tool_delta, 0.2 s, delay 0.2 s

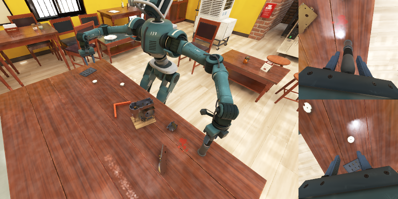R -501 576 1042, 1 100 0, -77 0 -64, 51. L 311 608 344, 1 100 -1, 89 0 45, 52. Base. Camera 766, 0 70 72, 100 -1 0

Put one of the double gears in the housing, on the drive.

R508511584500500503503 L500499459
